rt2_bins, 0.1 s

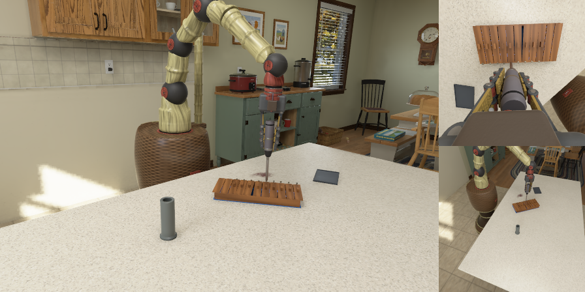R 611 35 186, -4 1 -100, -78 -63 2, 32. Base. Camera 1313 -823 474, -72 63 -27, 66 76 2

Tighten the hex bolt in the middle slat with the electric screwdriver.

0 128 128 128 128 128 128 255 128 128 128
